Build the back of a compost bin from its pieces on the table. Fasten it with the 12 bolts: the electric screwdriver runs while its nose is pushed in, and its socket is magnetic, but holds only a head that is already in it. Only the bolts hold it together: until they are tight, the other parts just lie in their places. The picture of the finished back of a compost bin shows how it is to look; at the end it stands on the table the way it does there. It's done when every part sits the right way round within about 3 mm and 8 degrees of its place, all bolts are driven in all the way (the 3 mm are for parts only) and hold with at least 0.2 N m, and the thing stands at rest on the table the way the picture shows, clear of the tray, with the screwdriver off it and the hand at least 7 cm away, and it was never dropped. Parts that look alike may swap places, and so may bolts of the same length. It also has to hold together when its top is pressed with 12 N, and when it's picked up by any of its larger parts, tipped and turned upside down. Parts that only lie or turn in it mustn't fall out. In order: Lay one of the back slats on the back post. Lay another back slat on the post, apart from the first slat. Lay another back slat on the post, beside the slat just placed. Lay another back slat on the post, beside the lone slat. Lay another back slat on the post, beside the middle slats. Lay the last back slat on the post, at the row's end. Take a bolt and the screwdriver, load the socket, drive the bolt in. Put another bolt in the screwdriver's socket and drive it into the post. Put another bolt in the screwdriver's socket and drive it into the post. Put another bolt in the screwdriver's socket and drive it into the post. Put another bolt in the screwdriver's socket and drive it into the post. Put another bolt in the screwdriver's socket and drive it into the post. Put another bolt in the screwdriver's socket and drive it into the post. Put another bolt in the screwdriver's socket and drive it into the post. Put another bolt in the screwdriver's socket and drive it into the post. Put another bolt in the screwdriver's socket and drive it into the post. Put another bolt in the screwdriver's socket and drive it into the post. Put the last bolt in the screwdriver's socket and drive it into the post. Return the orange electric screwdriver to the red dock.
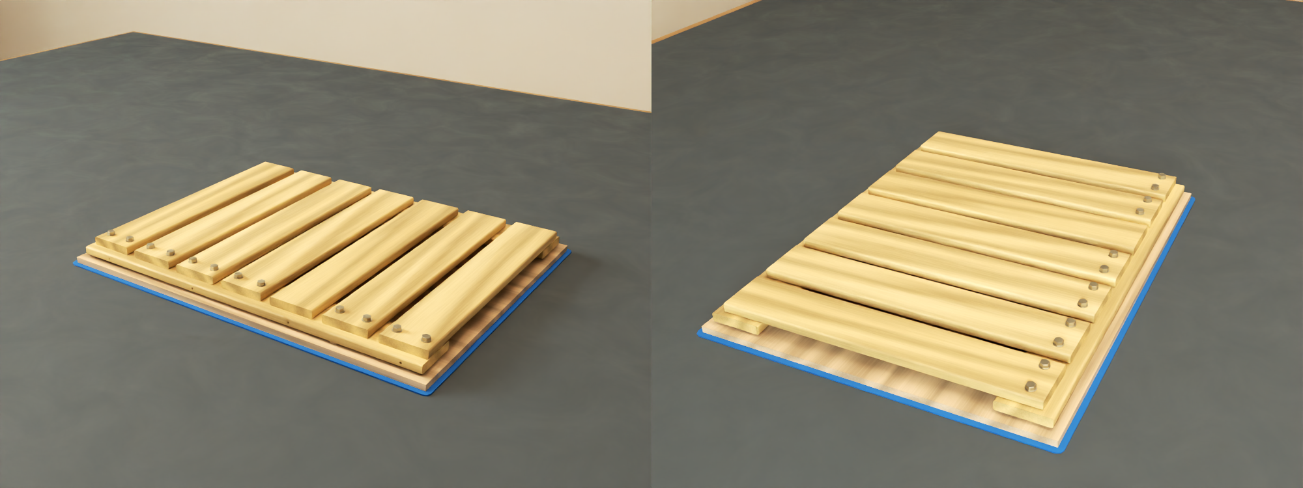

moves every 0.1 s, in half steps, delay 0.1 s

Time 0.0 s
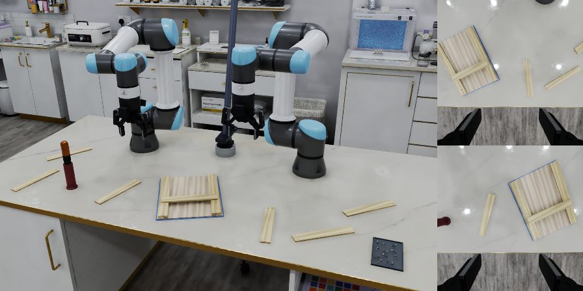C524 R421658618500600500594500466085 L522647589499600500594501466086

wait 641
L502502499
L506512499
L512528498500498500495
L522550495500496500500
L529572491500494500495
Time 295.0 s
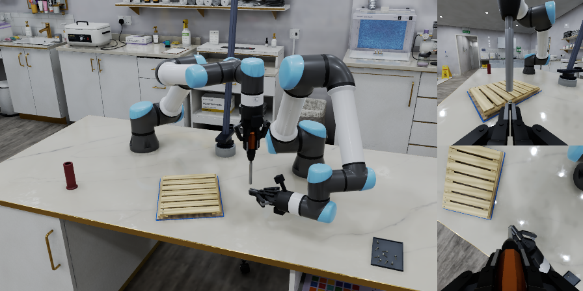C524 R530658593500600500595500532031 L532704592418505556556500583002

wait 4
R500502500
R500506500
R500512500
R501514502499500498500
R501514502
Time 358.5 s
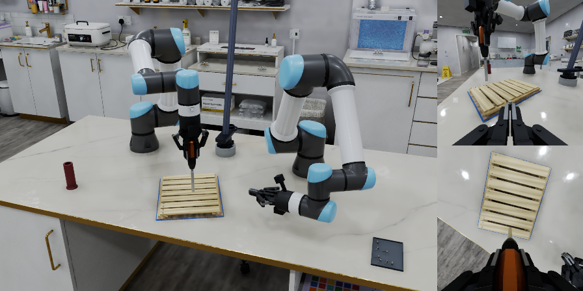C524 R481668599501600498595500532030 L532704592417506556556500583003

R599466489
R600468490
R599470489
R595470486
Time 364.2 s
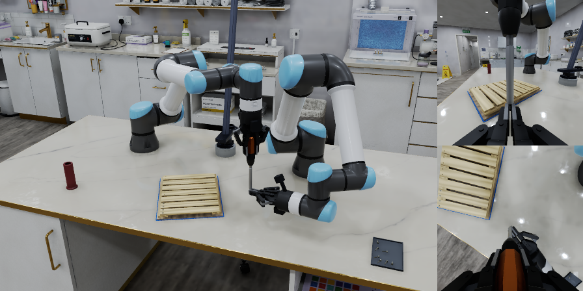C524 R529663594501600498595500532030 L532704592417506556556500583003

hold
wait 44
L500500500500500500514
L500500500500500500503
R500498500 L502500499
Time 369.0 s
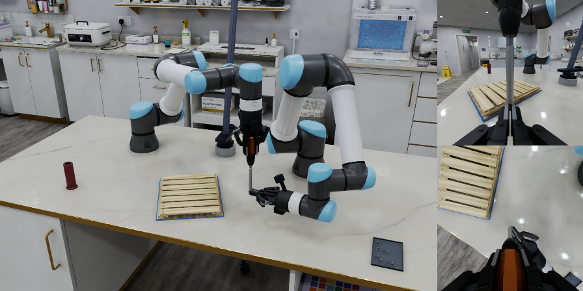C524 R529663594501600498595500532030 L532704592417506556556500583011

R500492500 L508498493
R497486499 L517498489498502501500
R494480501 L531500481490502503500
R484476504 L544502473479504507500
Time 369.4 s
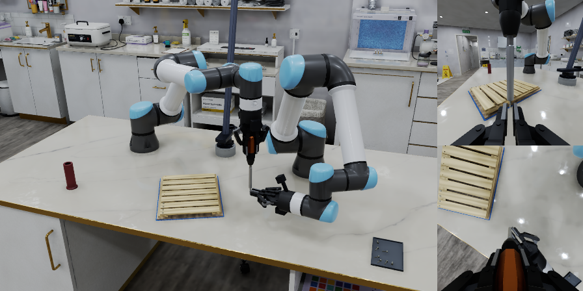C524 R529662594501600498595499532030 L534703591418506557557502582008

R465482510 L556504464464510513500
R443492518 L562506463448514517500
R422504525 L568508462435518520500
R409510530 L566508463429522521500
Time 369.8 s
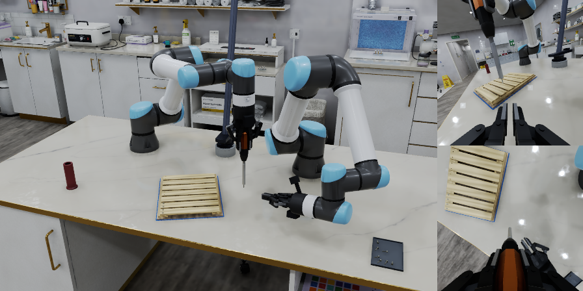C524 R520659597502600498595499532030 L547704583421516559561533572008

R403516531 L570508461427526520500
R407516534 L573506462430528518500
R406514536 L573504462432530517500
R403512536 L572504460431532516500
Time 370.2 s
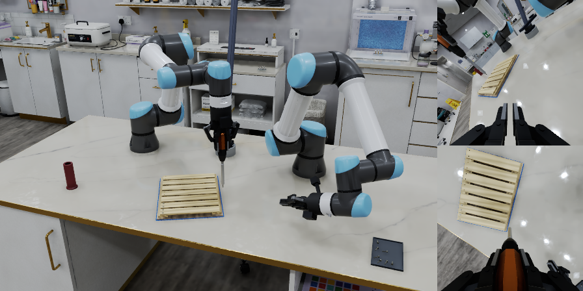C524 R499663604502600498595499532030 L563706575428537559563572531008

R403512531 L571506458434534514500
R402512529 L572506457435538511500
R403512531 L571508458439540509500
R406514532 L569506459439540506500
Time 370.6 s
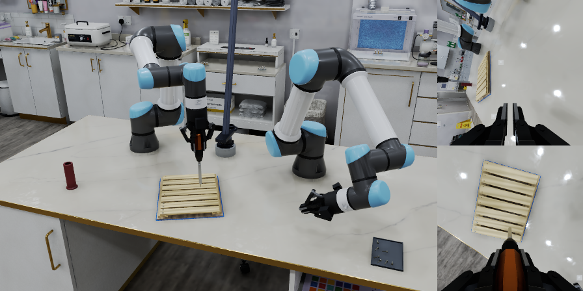C524 R477667611502600498595499532030 L579707566438558553555580476008

R405516530 L568506462443542504500
R405516530 L571506463444546502500
R412518526 L574508464446548498500
R424520519 L573506462448548497500
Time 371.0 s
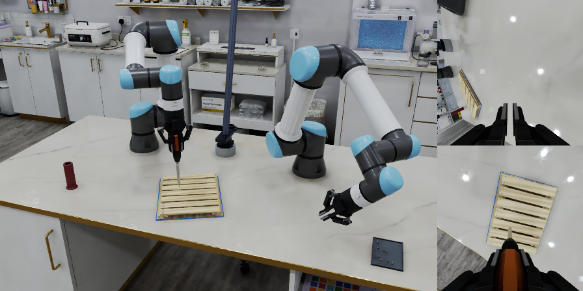C524 R456671617502600498595499532030 L595709557451577541537561430008

R444524515 L572506460450548493500
R466524510 L571506458453548489500
R486518503 L568504458458550487500
R496512500 L568506458462552485500
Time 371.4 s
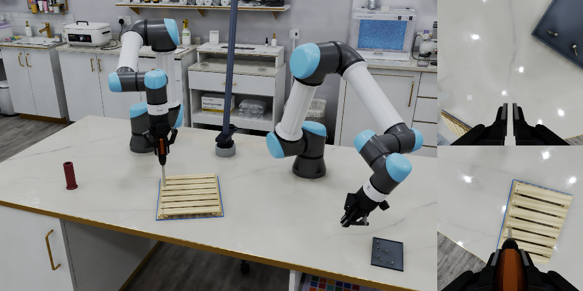C524 R445676620501600498595499532030 L610710548468591526508530405008

L569506459463552482500
L572506460465550478500
L565510461471546477500
L558516464475542480500
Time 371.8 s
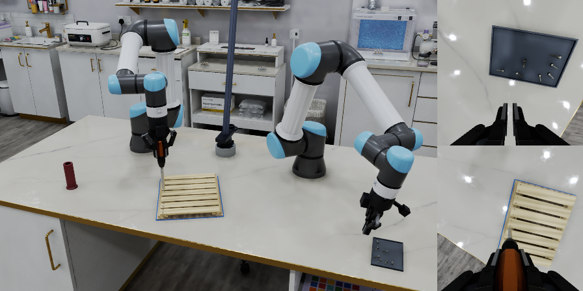C524 R445677620501600498595500532030 L626711540487599510473506404008

L543524474482530485500
L528526484489518488500
L513522490493510492500
L503516496
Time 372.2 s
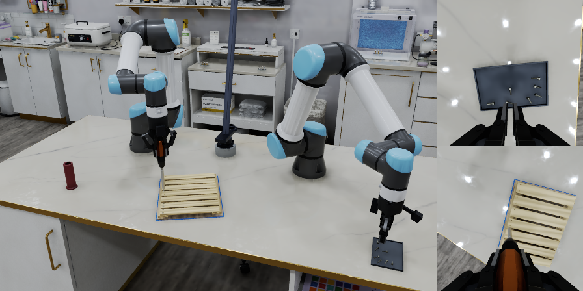C524 R445677620501600498595500532030 L634716535498600500455500411008

hold
L500502500
hold
hold
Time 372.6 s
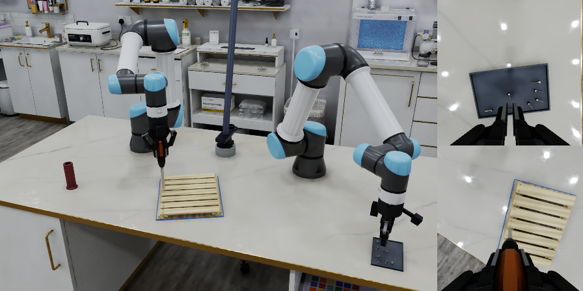C524 R445677620501600498595500532030 L634717534499600500454499411008

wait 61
R501502502 L500506500500498500500
R500504504 L500514500
R500508504 L500520500500498500500
R499510503 L500522500500496500500
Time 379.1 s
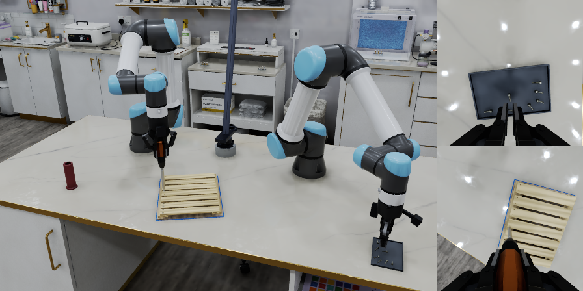C524 R445678621501600498595500532030 L634719534499600500455499411008

R498510501 L500520500
R500508500 L500516500
R500506500 L500510500
R500506500 L500506500
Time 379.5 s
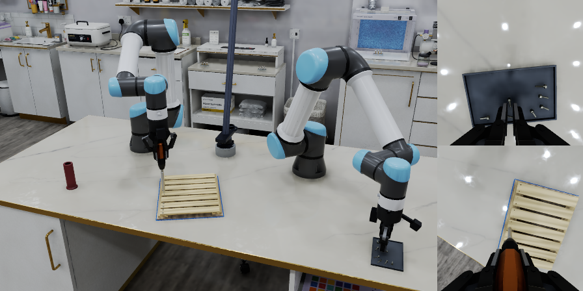C524 R445681621501600498595500532030 L634723534499600500456500410008

R500506500 L500504500
R501508502 L500504500
hold
R501508502
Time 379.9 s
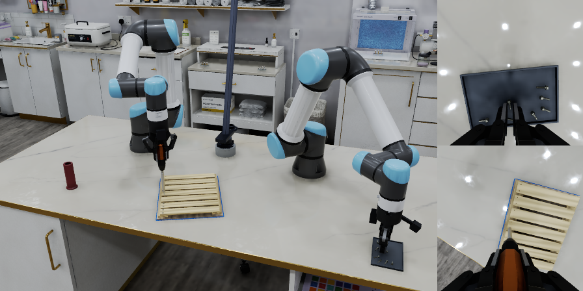C524 R445682621501600498595500532030 L634724534499600500456499410009

L500504500
hold
hold
R500498500
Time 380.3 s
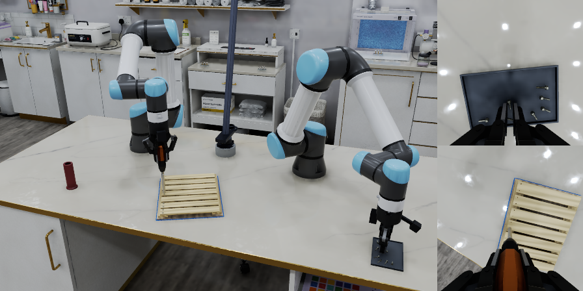C524 R445683621501600498595500532030 L634724534500600500456499410009

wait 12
R500500500
R500502500 L499504498
R500506500
R500510500 L501502497
R500512500 L503502496
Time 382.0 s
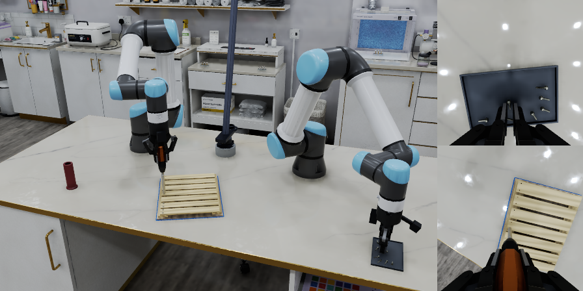C524 R445684621501600498595500532030 L634724534500600500456500410009

R500512500 L505502497
R500512500
L502504499
hold
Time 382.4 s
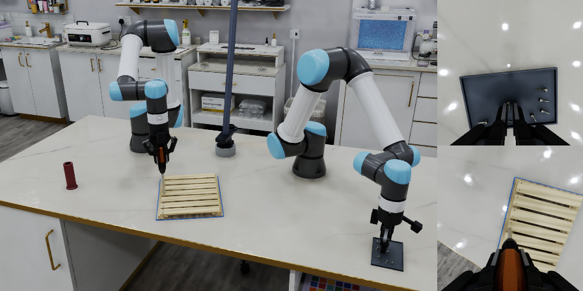C524 R445684621501600498595500532030 L635724534499600500456499410009

hold
L502504499500500500495
hold
L500504500500500500494
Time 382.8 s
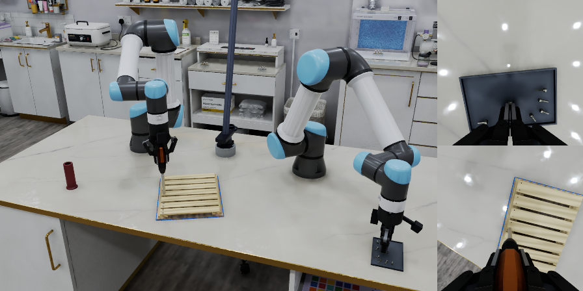C524 R445684621501600498595500532030 L635724533500600500456499410002

hold
R500510500
hold
hold
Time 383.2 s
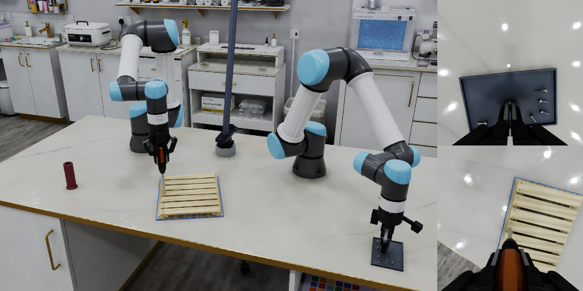C524 R445684621501600498595500532030 L635724533500600499456499410002

hold
hold
R499510503 L498500501
L498490501
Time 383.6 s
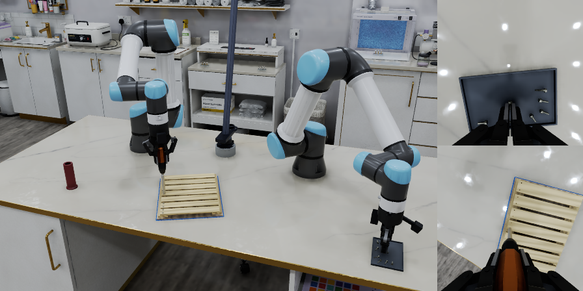C524 R445685621501600498595500532030 L635724533500600500456499410002

L498476501
R500510500 L497462502501498502500
L488454507506492506500
R498512501 L473458517510482510500
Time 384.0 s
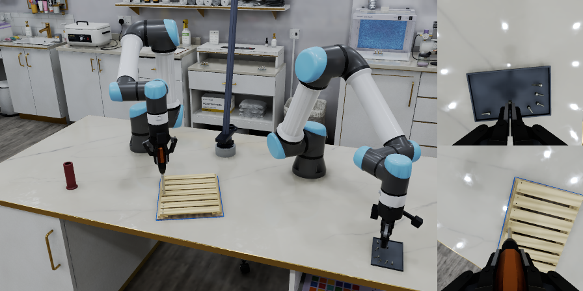C524 R445685621501600498595499532030 L634717534498600501459500409002

L454468528518470515500
R501510502 L441484533522462520500
L432492538528454521500
R501510502 L428496543534450520500
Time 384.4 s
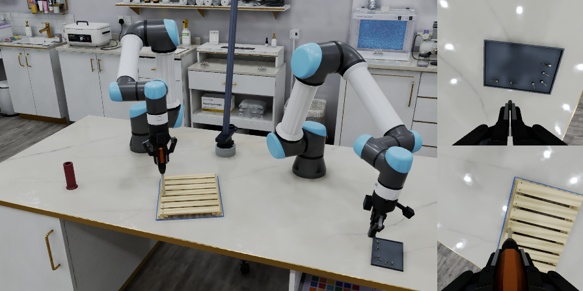C524 R445685621501600498595500532030 L621712541483598513485511402002

L427494541537450518500
L426492539539450517500
L428492540542450513500
L429492542545450511500
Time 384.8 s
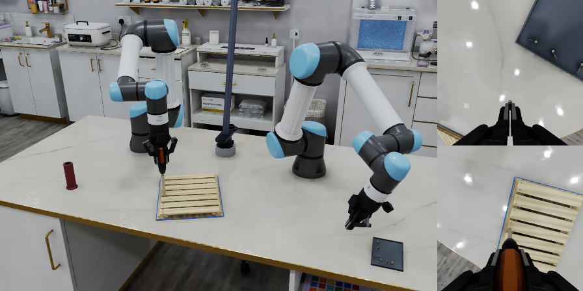C524 R445685621501600498595500532030 L606710550464589530519538409002

L428490543548452508500
L427492541550454504500
L425494542554454502500
L426496543556456501500
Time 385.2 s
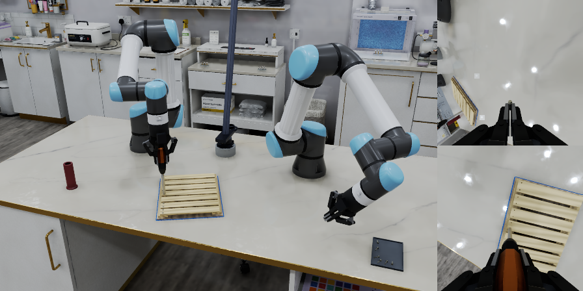C524 R445685621501600498595500532030 L589708559448573544545567441002

L428496543558458497500
R500510500 L427496541561458494500
L429494542561462491500
R501510502 L428494543565462489500
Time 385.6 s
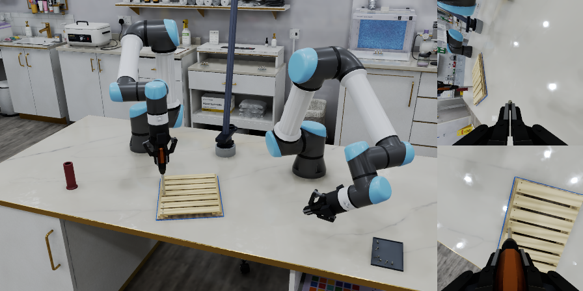C524 R445685621501600498595500532030 L574707568436554555559580491002

R501510502 L425492542567464488500
R500510500 L427492541566468486500
L427492541568470483500
L427492541572472481500
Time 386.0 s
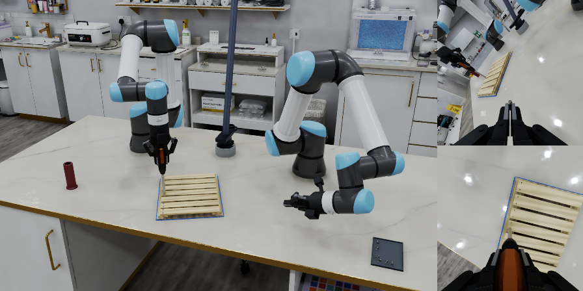C524 R445685621501600498595500532030 L557705577427533559564564543002

L429494542572476481500
L433494540570478482500
L432494538567480481500
L437496535557484482500
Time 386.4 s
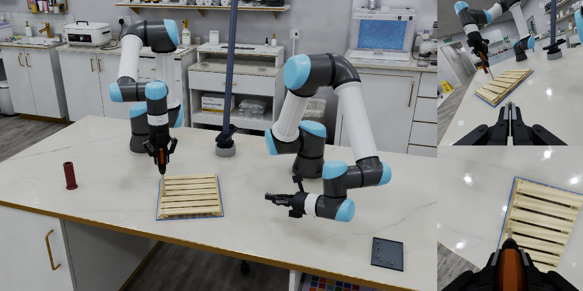C524 R445685621501600498595500532030 L542704586420513559560521577002

L444498531542490488500
R500510500 L456500527526494493500
L471500518511496496500
R501510502 L483502511
